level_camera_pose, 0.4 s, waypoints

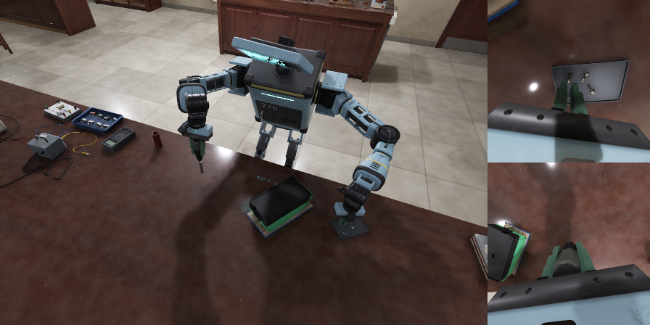R -177 705 742, -6 98 -20, -96 0 28, 29. L 450 973 578, 0 100 0, 100 0 -2, 8. Base. Camera 1009, 1 72 70, 100 -1 0
R456676436494598480404500528029 L612743395500600500600500498008 B500500500

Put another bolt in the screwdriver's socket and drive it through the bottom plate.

R456676436494598480404500528019 L613749395500600500600500500009
